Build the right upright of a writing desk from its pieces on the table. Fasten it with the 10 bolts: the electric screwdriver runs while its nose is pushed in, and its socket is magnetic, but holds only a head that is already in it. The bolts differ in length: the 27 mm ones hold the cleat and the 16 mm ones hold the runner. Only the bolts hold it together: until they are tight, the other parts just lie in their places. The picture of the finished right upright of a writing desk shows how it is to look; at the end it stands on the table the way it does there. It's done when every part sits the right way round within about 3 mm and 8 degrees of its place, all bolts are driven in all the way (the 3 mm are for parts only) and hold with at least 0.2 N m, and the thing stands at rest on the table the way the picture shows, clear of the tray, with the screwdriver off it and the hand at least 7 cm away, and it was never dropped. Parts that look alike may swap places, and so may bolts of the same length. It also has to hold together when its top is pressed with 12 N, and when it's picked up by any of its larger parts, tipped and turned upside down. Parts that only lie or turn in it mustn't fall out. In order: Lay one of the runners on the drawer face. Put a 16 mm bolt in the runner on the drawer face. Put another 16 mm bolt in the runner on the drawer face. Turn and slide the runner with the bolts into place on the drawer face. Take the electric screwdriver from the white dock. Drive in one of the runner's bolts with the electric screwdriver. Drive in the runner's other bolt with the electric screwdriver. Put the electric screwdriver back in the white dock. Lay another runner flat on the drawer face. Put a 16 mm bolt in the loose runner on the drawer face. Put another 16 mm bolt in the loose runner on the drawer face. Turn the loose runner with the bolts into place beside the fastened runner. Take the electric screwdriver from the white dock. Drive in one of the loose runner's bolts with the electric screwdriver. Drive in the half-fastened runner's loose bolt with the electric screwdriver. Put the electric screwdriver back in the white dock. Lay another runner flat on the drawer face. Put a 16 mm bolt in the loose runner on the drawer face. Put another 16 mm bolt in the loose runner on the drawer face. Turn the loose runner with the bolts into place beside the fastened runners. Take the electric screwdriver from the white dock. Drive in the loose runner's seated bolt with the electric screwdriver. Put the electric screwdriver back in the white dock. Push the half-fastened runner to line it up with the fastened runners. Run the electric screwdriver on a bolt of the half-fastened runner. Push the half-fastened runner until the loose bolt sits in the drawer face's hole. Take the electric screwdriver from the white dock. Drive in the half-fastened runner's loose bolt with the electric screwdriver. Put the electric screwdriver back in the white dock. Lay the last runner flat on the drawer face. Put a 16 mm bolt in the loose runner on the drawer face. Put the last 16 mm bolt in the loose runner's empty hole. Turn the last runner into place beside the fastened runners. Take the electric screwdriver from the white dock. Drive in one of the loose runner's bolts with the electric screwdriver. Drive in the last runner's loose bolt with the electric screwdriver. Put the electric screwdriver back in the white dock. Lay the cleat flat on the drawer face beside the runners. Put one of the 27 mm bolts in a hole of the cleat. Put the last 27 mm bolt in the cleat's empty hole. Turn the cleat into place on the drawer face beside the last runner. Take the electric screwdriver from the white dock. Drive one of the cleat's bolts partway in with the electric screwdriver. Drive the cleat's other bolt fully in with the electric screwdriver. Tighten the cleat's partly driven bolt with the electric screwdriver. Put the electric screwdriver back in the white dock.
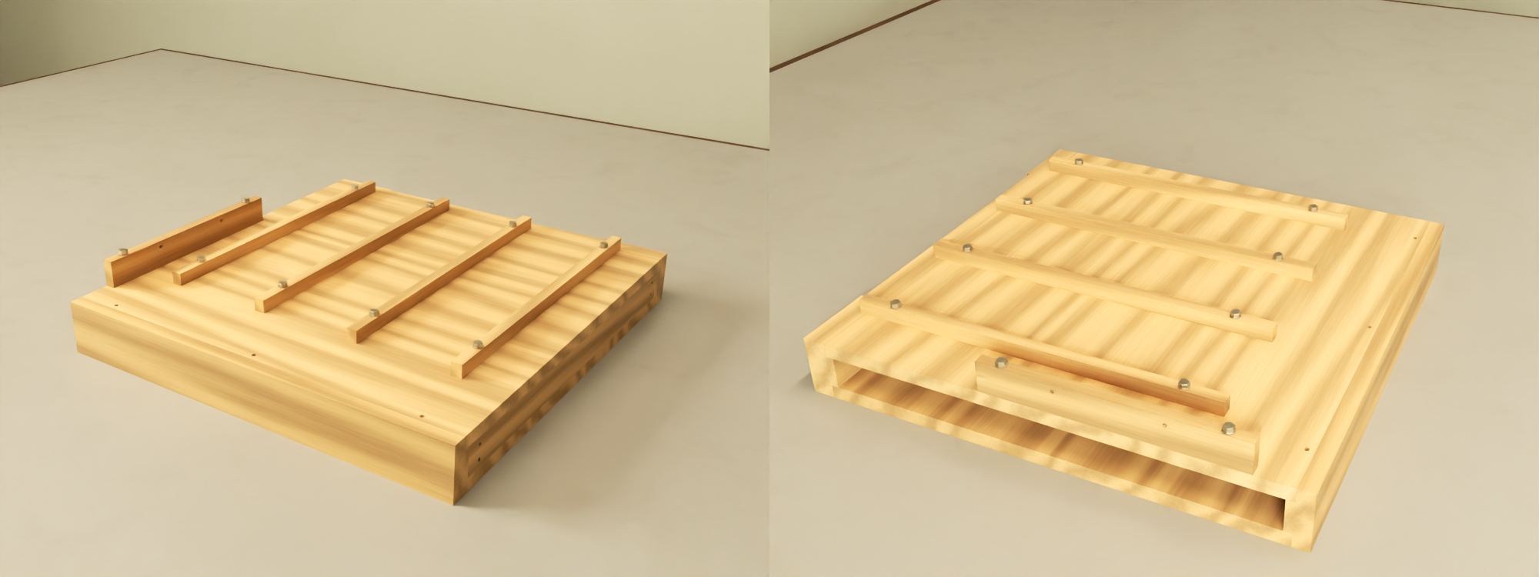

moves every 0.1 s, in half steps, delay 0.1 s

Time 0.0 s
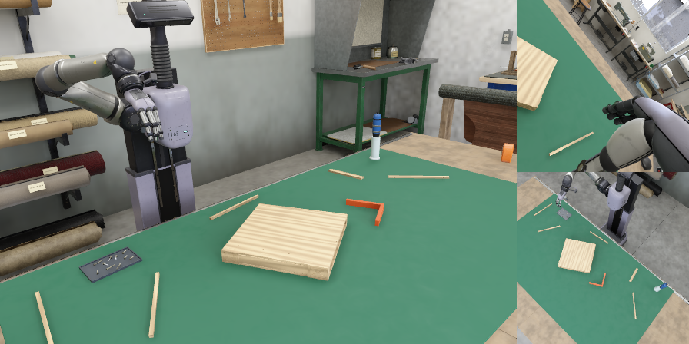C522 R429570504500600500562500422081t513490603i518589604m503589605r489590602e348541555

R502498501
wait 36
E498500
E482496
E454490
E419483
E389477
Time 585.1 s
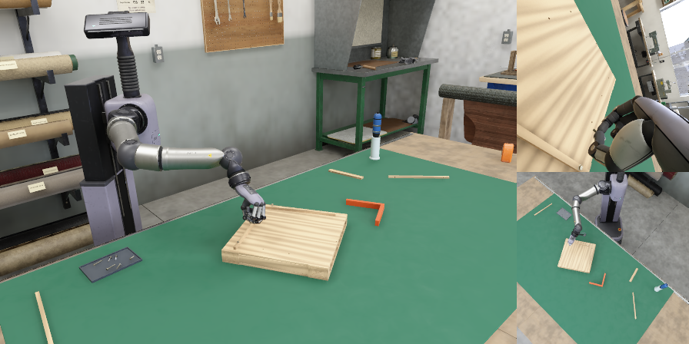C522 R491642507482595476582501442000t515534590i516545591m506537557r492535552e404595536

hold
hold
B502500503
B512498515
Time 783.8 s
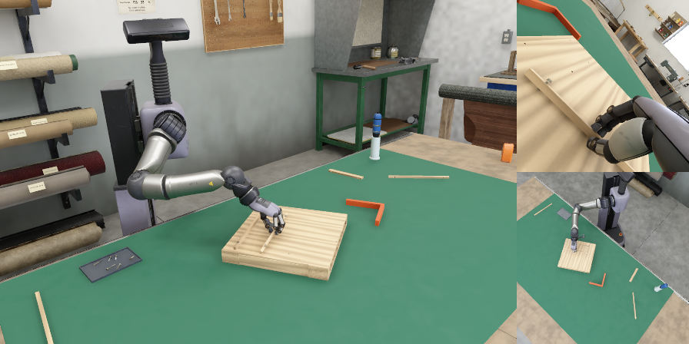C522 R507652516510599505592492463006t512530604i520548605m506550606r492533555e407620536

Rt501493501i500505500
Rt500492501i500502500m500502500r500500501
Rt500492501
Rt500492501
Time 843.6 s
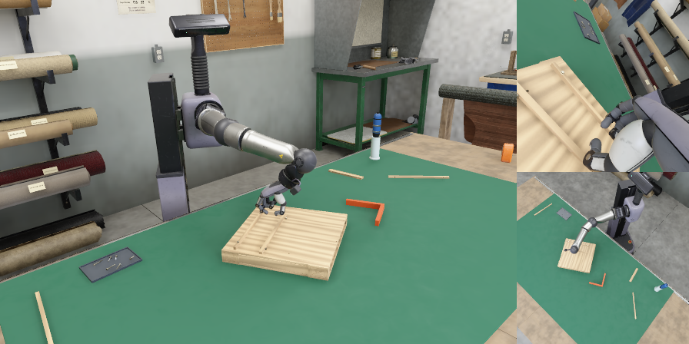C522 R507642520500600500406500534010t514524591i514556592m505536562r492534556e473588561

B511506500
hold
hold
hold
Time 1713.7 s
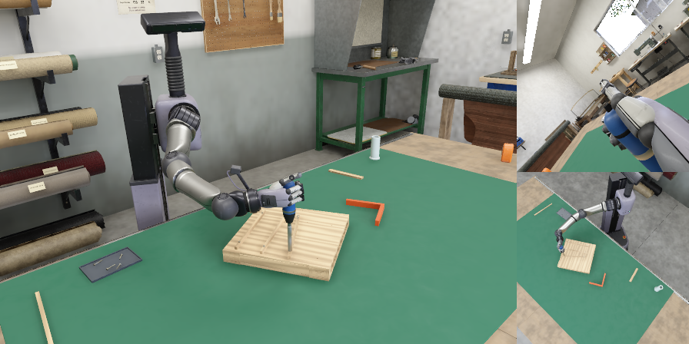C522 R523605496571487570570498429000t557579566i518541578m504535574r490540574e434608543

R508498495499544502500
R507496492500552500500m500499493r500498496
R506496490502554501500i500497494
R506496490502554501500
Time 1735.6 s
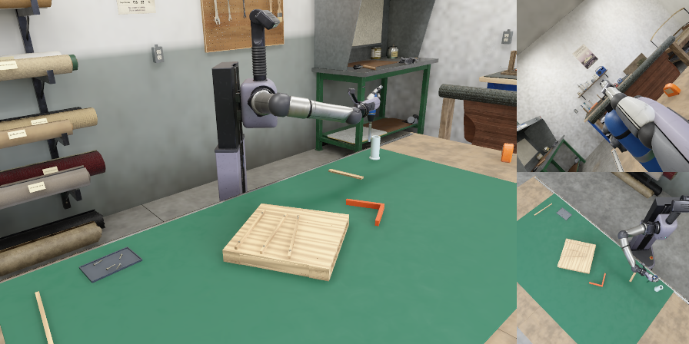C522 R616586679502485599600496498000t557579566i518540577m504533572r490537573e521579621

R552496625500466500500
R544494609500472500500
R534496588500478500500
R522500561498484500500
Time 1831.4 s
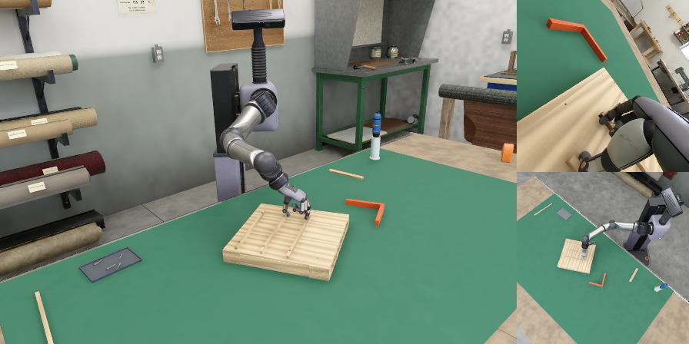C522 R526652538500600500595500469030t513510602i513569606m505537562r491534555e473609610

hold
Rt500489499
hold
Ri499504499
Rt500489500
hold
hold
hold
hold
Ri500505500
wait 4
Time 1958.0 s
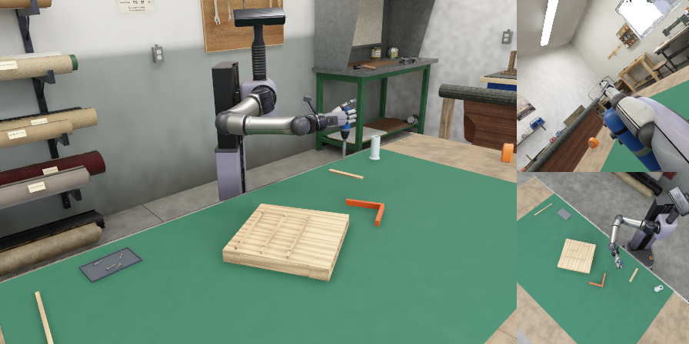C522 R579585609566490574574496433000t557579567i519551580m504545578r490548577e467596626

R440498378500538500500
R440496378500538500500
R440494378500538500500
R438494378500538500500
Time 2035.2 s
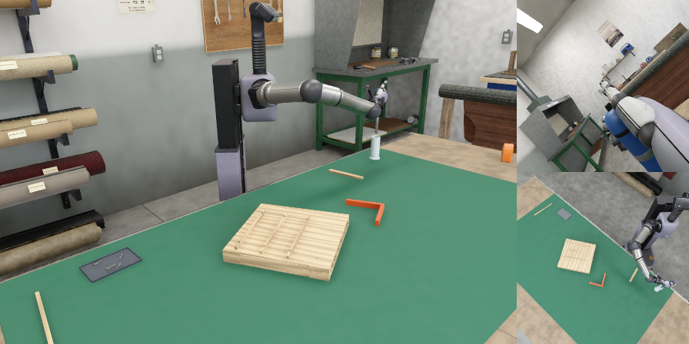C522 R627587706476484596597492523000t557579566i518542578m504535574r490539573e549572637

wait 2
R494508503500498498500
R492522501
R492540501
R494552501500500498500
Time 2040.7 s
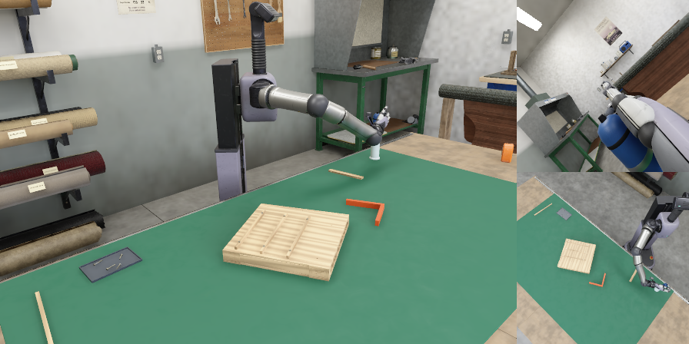C522 R629613703475483595597491523000t554580567i520568588m504571593r489566589e555588643

R514386489
R507372495
R504368499
R502378502
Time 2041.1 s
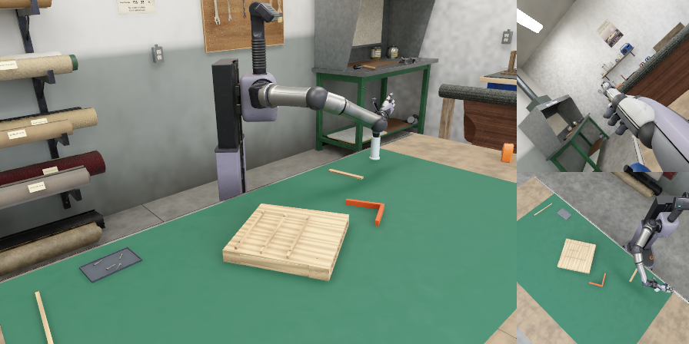C522 R632596701475483596597491523000t554580567i520568588m504571593r489566589e555580642

R499394504
R496426503
R494456503
hold
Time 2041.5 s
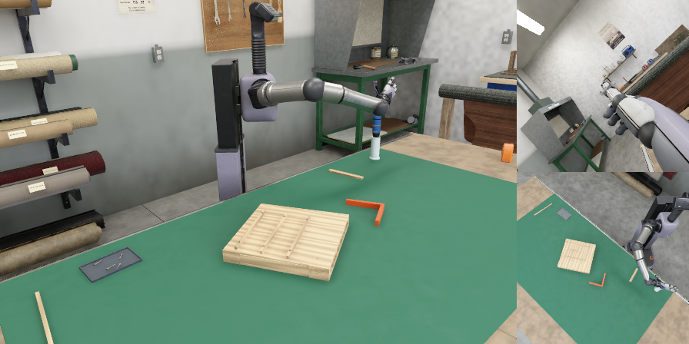C522 R633581701476483596597491523000t554580567i520568588m504571593r489566589e552571640

R498492502
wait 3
R496500503
R493498507498496498500
R484498513494492499500
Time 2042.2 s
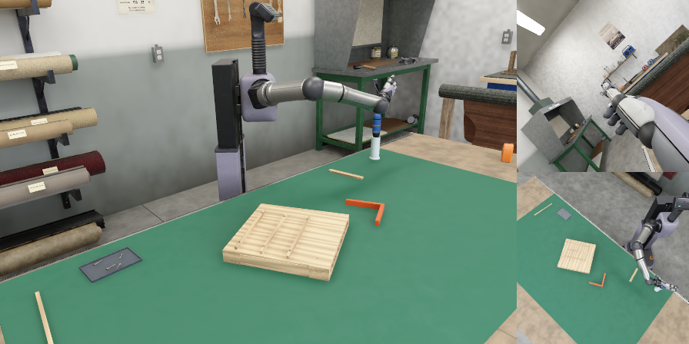C522 R632580701476483596597491523000t554580567i520568588m504571593r489566589e551570640

R471496519487486498500e493494495
R456496526484480499500
R441496532477472498500e486490488
R429498534469468497500e482486487
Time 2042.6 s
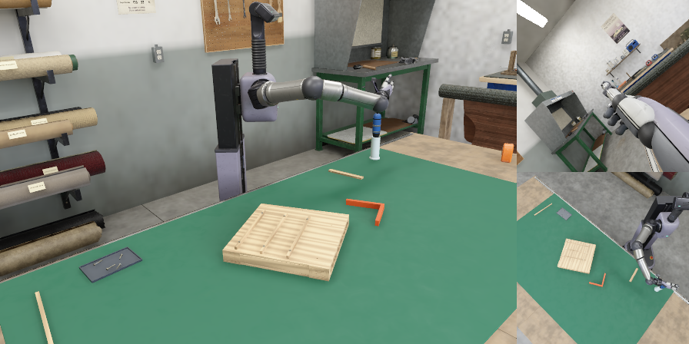C522 R629580703470488595595492530000t554580567i520568588m504571593r489566589e550569640

R419504536461464496500e479482485
R410510533454462494500e477478484
R405514528446462493500e473476484
R404522518439464490500e471476483
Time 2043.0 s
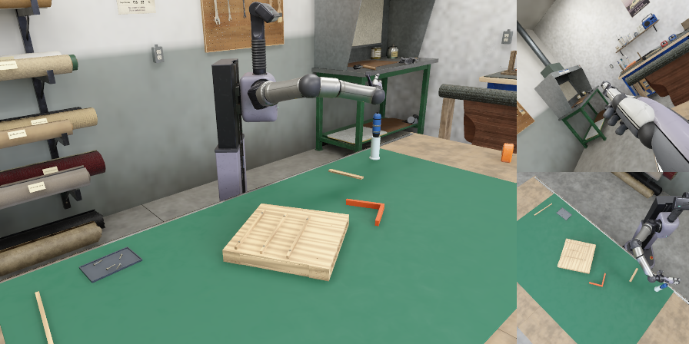C522 R616581708453506588588498548000t554580567i520568588m504571593r489566589e547567637

R408528508431468487500e467476483
R416532494426472482500e466476481
R430534481421480477500e464478482
R446532469420488471500e464478482
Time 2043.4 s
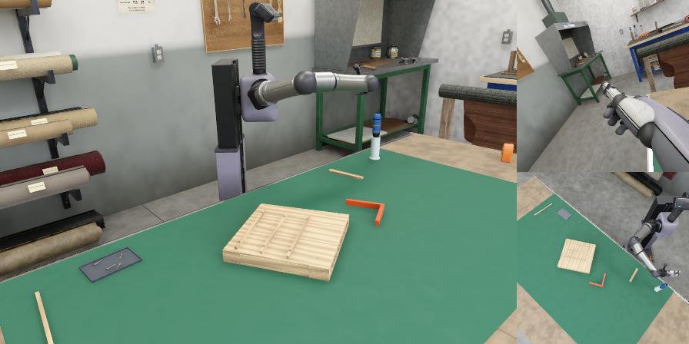C522 R601586710439537570578512561000t554580567i520568588m504571593r489566589e542563634

R462528458419496467500e462480482
R479518451422504460500e463482484
R493508446426510456500e463484486
R506494442431516453500e463486486
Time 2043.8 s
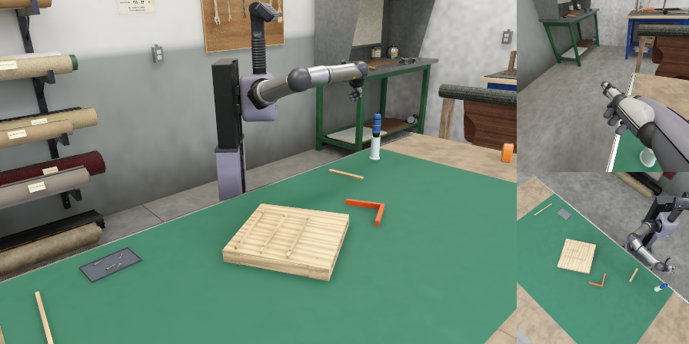C522 R594592703445571544578525557000t554580567i520568588m504571593r489566589e536560631

R517482442439520452500e465488488
R521472446447522450500e469490487
R524464451455522451500
R523460458462520454500e476494490
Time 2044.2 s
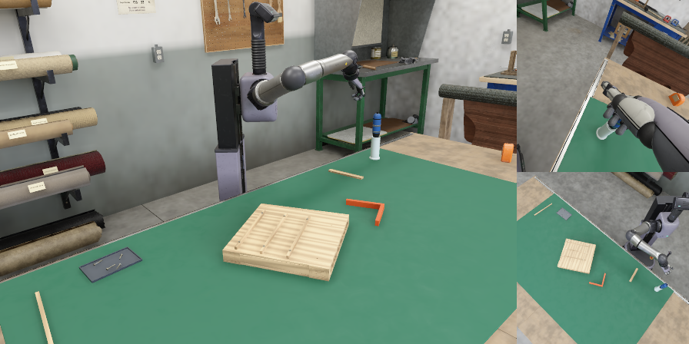C522 R596592693470593519589521540000t554580567i520568588m504571593r489566589e531558629

R521460466471518460500
R516464473478516467500
R511470482486512476500
R507482491491506485500
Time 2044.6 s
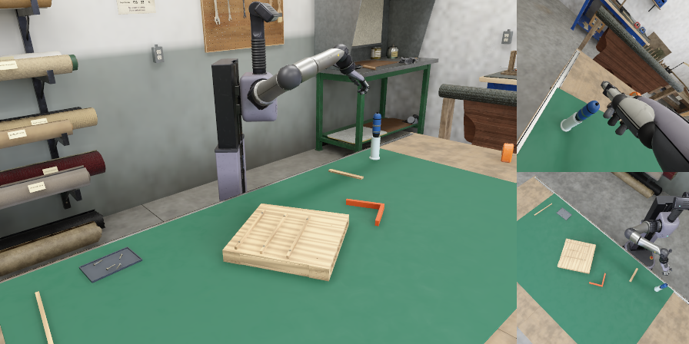C522 R601586686493600504596506528000t554580567i520568588m504571593r489566589e527557628

R503490495
R500496500497500496500
hold
hold
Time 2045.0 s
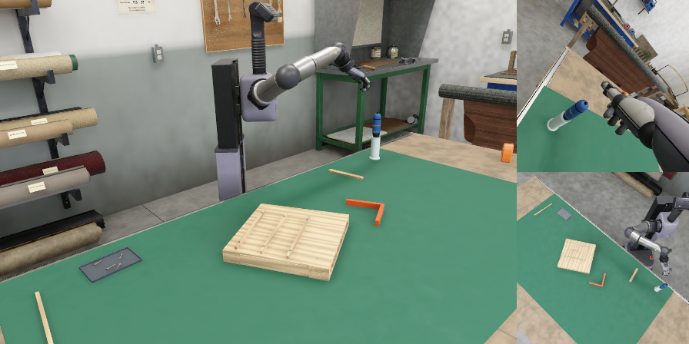C522 R602584685500600501597500525000t554580567i520568588m504571593r489566589e526556628

hold
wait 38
R500498502e504508499
hold
Re503518504
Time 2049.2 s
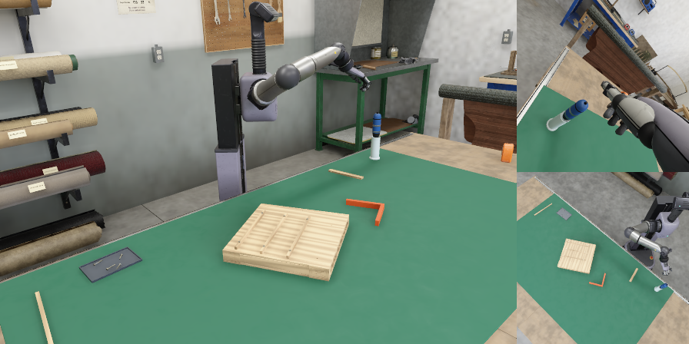C522 R602584685500600500597500525000t554580567i520568588m504571593r489566589e526556628

R500496502e501522506
Re502528510
Re504530510
R498498502e504530510
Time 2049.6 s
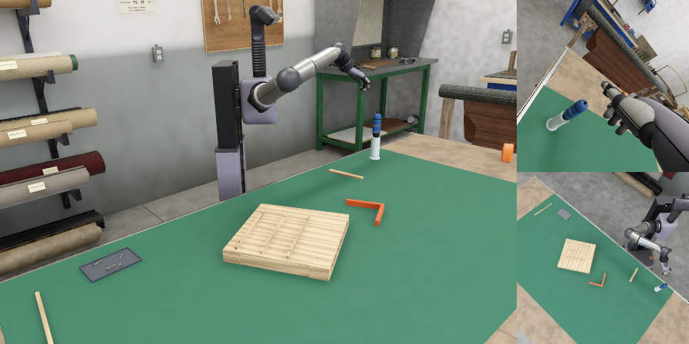C522 R602584685500600500597500525000t554580567i520568588m504571593r489566589e526560628

R498500502e504528510
hold
Re501518508
hold
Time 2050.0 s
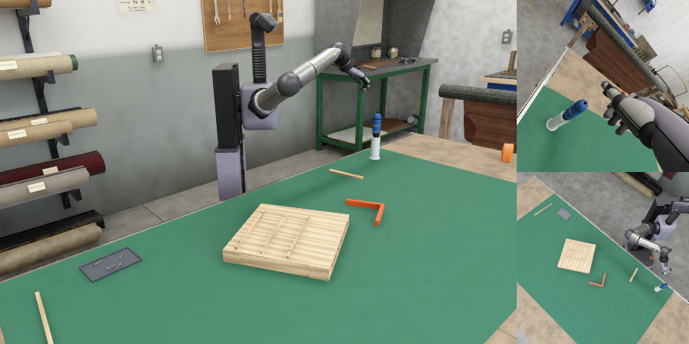C522 R602584685500600500597500525000t554580567i520568588m504571593r489566589e527564630

hold
hold
hold
hold
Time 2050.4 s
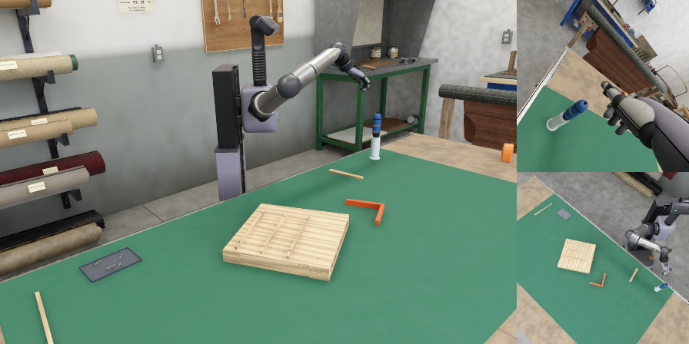C522 R602584685500600500597500525000t554580567i520568588m504571593r489566589e527565630

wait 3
E499500
E488497
E464491
E433483
E401476
E374470
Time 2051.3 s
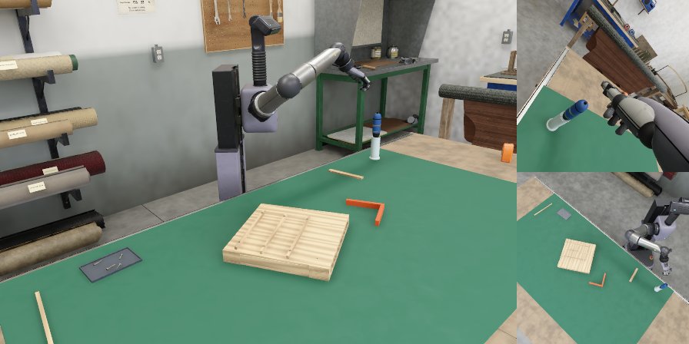C522 R602584685500600500597500525000t554580567i520568588m504571593r489566589e527565630

E355465
E345462
E345462
E354464
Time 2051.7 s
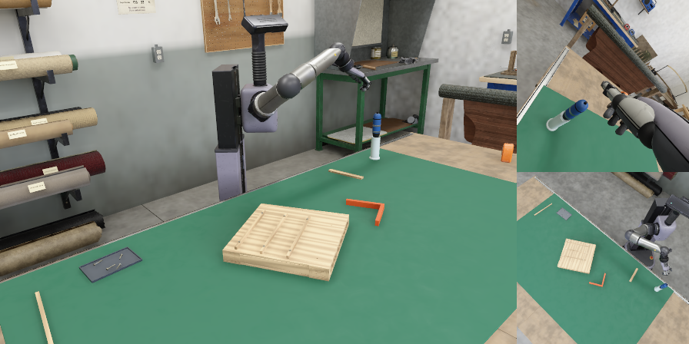C522 R602584685500600500597500525000t554580567i520568588m504571593r489566589e527565630

E373469
E400476
E434484
hold
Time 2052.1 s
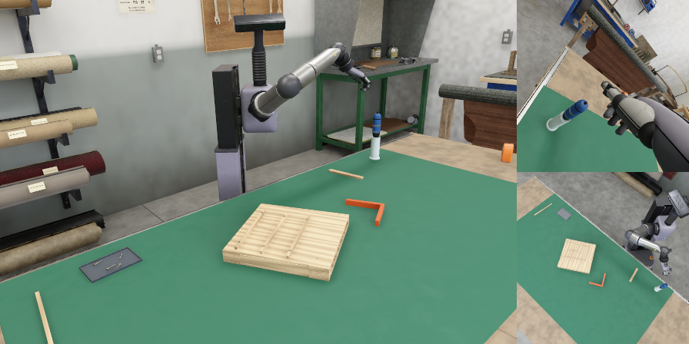C522 R602584685500600500597500525000t554580567i520568588m504571593r489566589e527565630

hold
hold
hold
hold
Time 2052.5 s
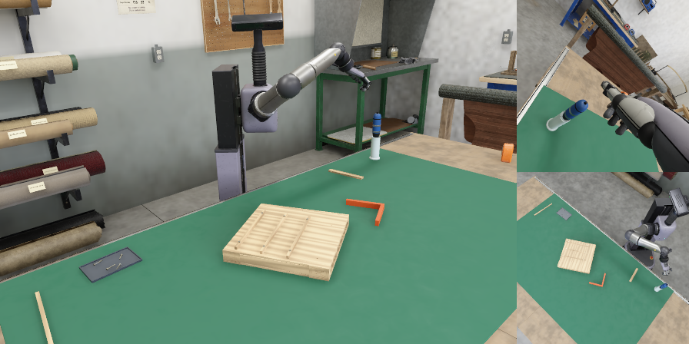C522 R602584685500600500597500525000t554580567i520568588m504571593r489566589e527565630

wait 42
Rt502498501i499500502
Rt510483511i498505509m500493498r500496499
Rt506456527i496513515m500478490r501483493
Rt483433535i494515513m500472480r502473480
Rt452427526i495512507m501475474r503474471
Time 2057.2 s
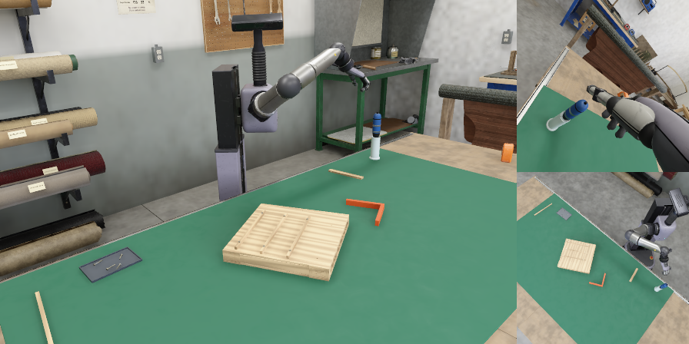C522 R602584685500600500597500525000t563555585i517578601m504556588r489555585e527565630

Rt454448512m501486479r502484476
Rt472470500i499504500m501495490r501494486
Rm500498496r500498494
Rt495495498m500499498
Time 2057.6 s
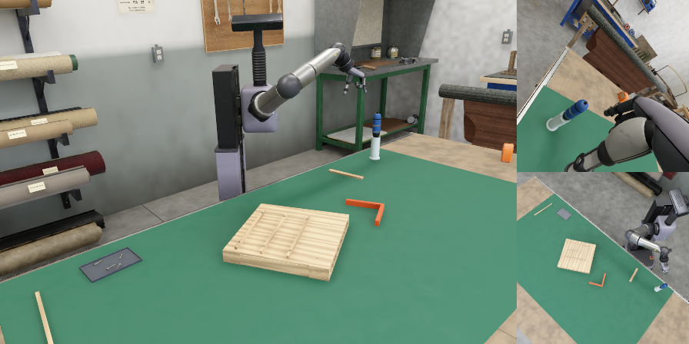C522 R602584685500600500597500525058t517492604i513588604m505538564r491534557e527565630

Rt496505500i500496501r500500499
Rt497510498i500490497
Rt499513494i500488492
Rt499514487i500490489
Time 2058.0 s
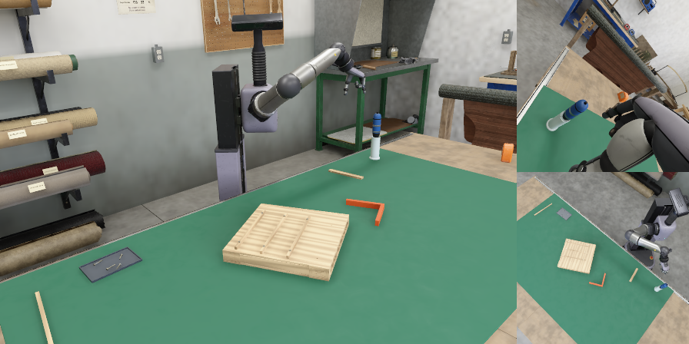C522 R602584685500600500597500525047t513498603i513579605m505537562r491534556e527565630

Rt500511488i500491488
Rt500511492i500490493
Rt501509497i501490497
Rt501512499i501490499
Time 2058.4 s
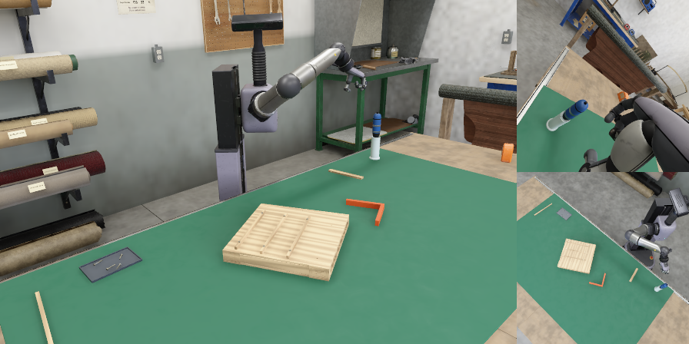C522 R602584685500600500597500525026t513513591i513566592m505537562r491534556e527565630

Rt500505500i500498499
Rt500507498i501492497m500500498r500500498
Rt501513495i503486493m500500497
Rt502518492i504481491r500500497
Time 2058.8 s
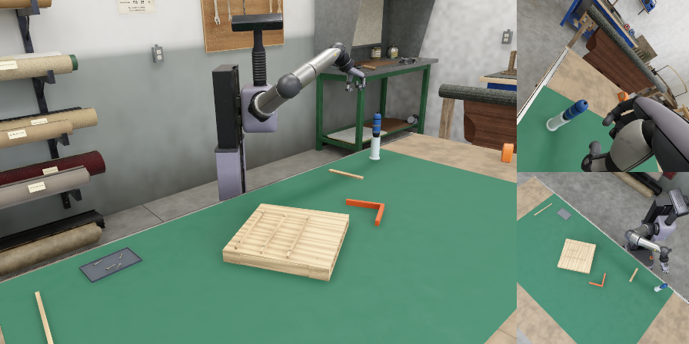C522 R602584685500600500597500525012t514522590i514557590m505537561r491534555e527565630

Rt502517493i503485493m500500497
Rt502511496i501491498m500500497r500500498
Rt499489505i497510506m500500503r500500503
Ri498510506
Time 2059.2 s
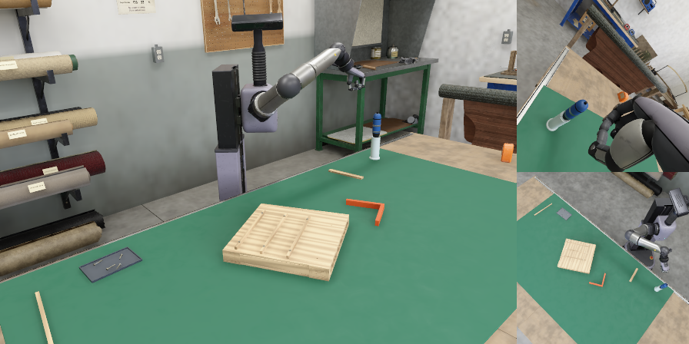C522 R602584685500600500597500525000t515535586i516545586m505537558r491534552e527565630

hold
Rt500495502i499505502
hold
hold
hold
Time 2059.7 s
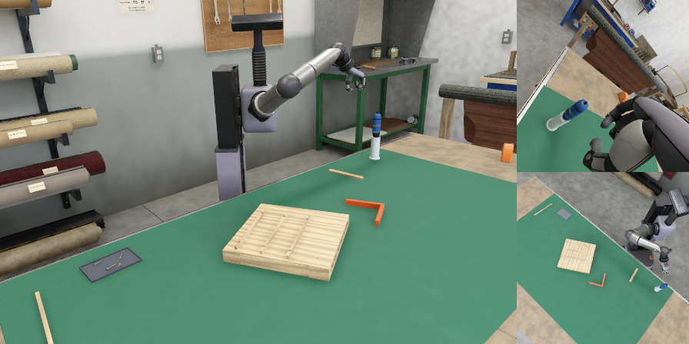C522 R602584685500600500597500525010t514524591i514556592m505537562r491534556e527565630

hold
E511506
E537519
E571535
E601549
E616557
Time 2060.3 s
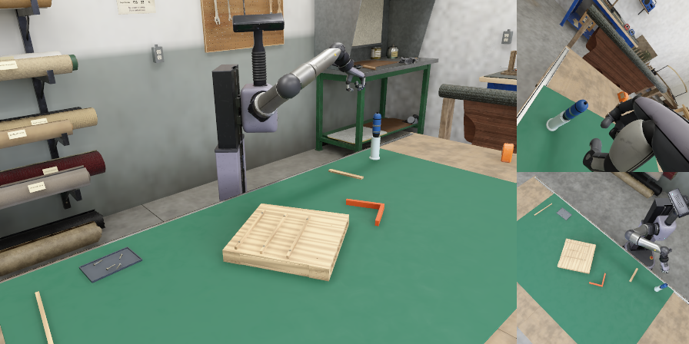C522 R602584685500600500597500525010t514524591i514556592m505537562r491534556e527565630

E613555
E591545
E557528
hold
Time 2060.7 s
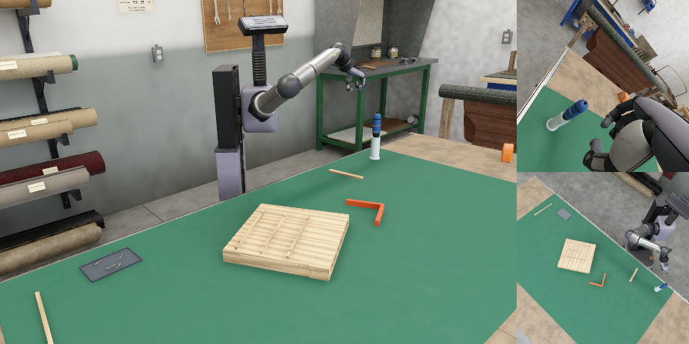C522 R602584685500600500597500525010t514524591i514556592m505537562r491534556e527565630

hold
hold
hold
hold
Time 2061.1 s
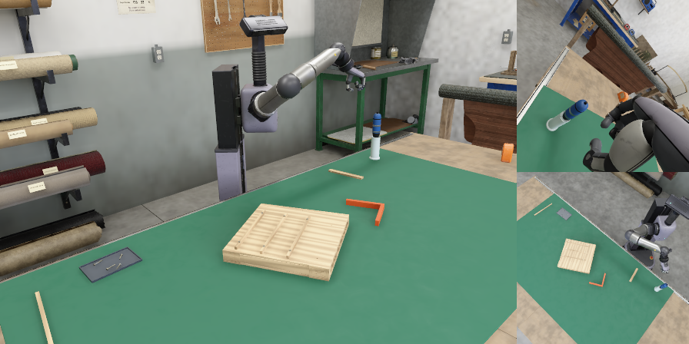C522 R602584685500600500597500525010t514524591i514556592m505537562r491534556e527565630

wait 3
R499508492500496500500
R499526473500490500500
R498546449500480500500
R497566425500472500500
R496576411500466500500
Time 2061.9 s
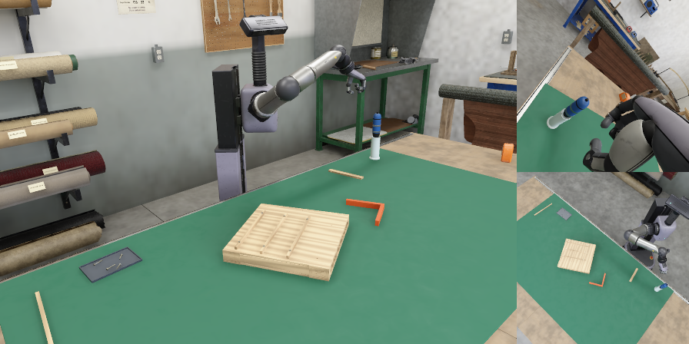C522 R602587681500600500596500530010t514524591i514556592m505537562r491534556e525568628

R492582403500464500500
R491584401500462500500
R490586399500462500500
R493588398498462499500
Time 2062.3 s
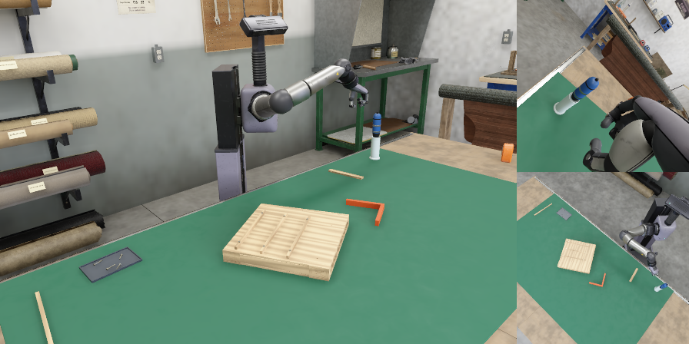C522 R601600666500600500588500547010t514524591i514556592m505537562r491534556e519579622

R494588397498462499500
R496588398498462499500
R495588400500462500500
R495586400500462500500
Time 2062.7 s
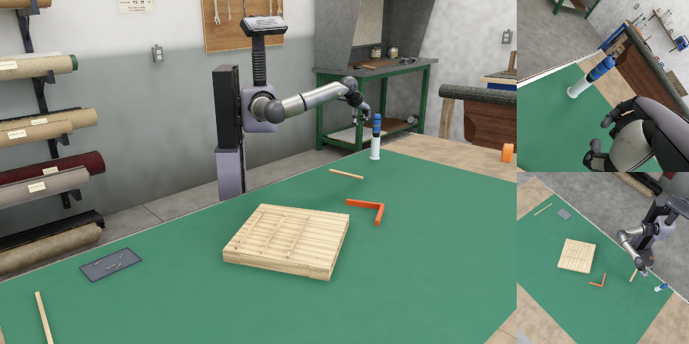C522 R600614650500600500577500564010t514524591i514556592m505537562r491534556e513587619

R495586400498462499500
R496586401498460499500
R495586402498460499500
R496582408498462499500
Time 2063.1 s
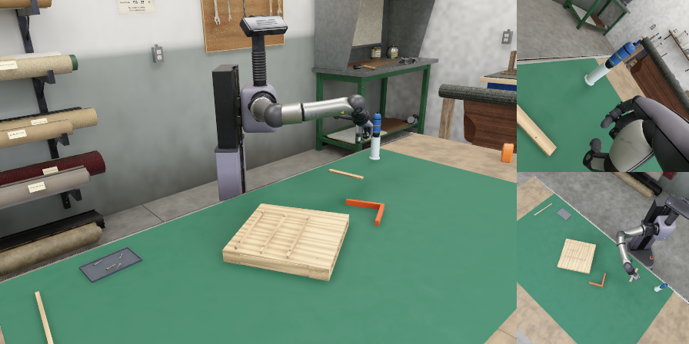C522 R599628634500600500562500579010t514524591i514556592m505537562r491534556e514590619

R498574418498468499500e548516511
R498558436498476499500
R499534463498484499500
hold
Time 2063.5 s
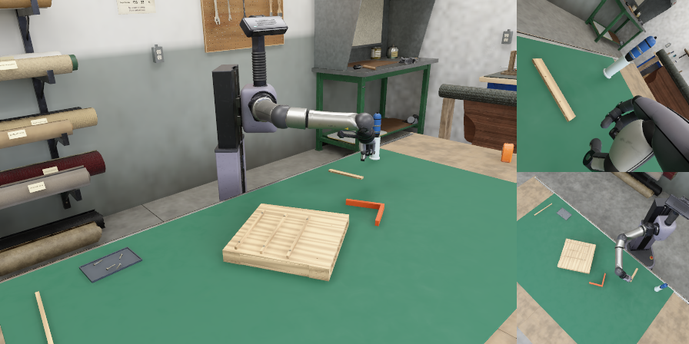C522 R599640620500600501546499589010t514524591i514556592m505537562r491534556e521592620

hold
hold
hold
hold
B499499499
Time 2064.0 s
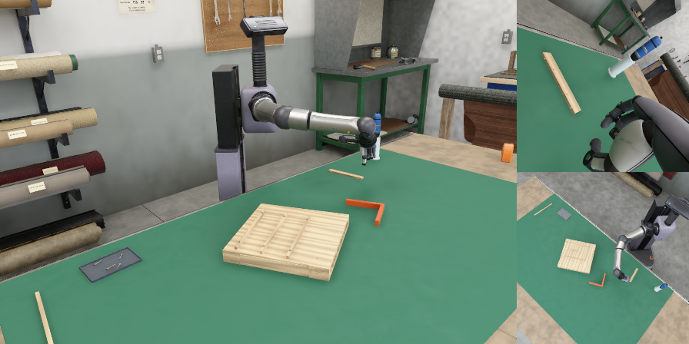C522 R599642618501600500543500590010t514524591i514556592m505537562r491534556e523592621

B494493497
B486482492
B477471487
B469463482
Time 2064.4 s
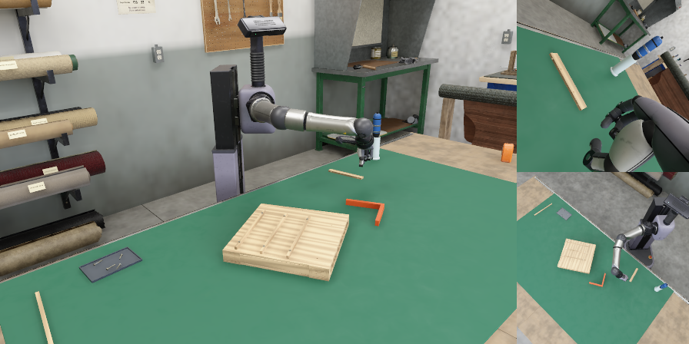C522 R593642612500600500544500590010t514524591i514556592m505537562r491534556e519592617

B464457479
B462454478
B462453478
R500500503 B464456480
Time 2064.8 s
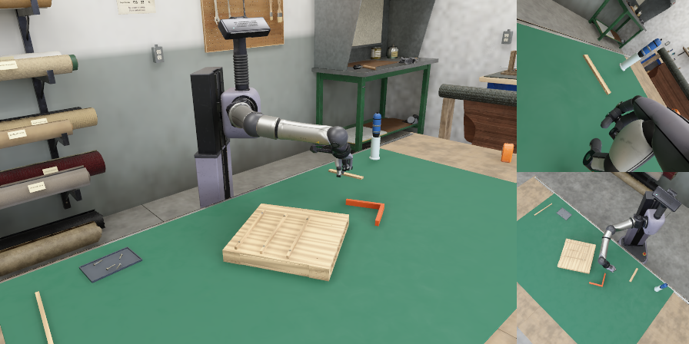C522 R567642588501600500550500587010t514524591i514556592m505537562r491534556e495592600

B468462482
B475470485
B483479490
B492490495
